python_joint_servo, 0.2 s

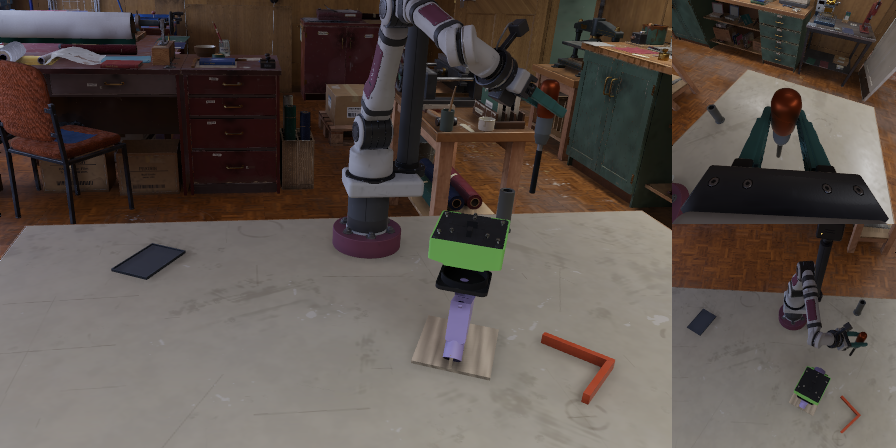R joints -9 16 88 24 111 38, 321 264 421, -26 84 -48, 95 30 0, 34. Camera 1390 -289 674, -91 14 -40, 14 99 3
arm.servo_j([-0.153, 0.271, 1.527, 0.426, 1.939, 0.670])
arm.gripper.move(0.034)

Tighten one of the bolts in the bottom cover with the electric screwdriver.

arm.servo_j([-0.027, 0.266, 1.507, 0.465, 1.896, 0.731])
arm.gripper.move(0.000)
